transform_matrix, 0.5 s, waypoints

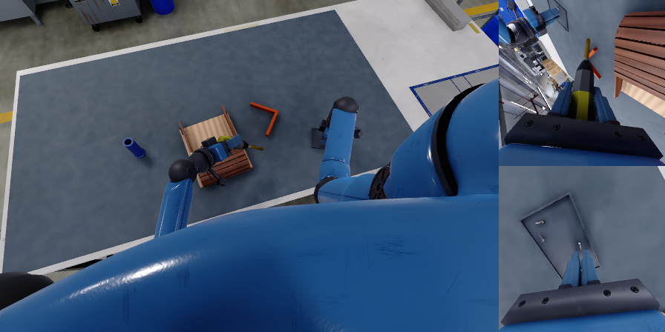R 430 -444 31, 0 0 -100, -81 59 0, 8. L 450 -66 193, 50 -73 -47, 34 67 -66, 38. Base. Camera 85 -16 880, 35 -10 -93, -28 -96 0
right matrix: -0.590 -0.807 -0.004 0.430 -0.807 0.590 0.002 -0.444 0.001 0.004 -1.000 0.031; gripper: 0.008
left matrix: -0.794 0.342 0.503 0.450 -0.172 0.667 -0.725 -0.066 -0.584 -0.662 -0.470 0.193; gripper: 0.038
base: 0.000 0.000 0.000

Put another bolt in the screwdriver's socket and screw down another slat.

right matrix: -0.597 -0.802 -0.004 0.427 -0.802 0.597 0.002 -0.448 0.001 0.004 -1.000 0.019; gripper: 0.009
left matrix: -0.793 0.343 0.503 0.450 -0.173 0.665 -0.726 -0.066 -0.584 -0.663 -0.468 0.194; gripper: 0.028
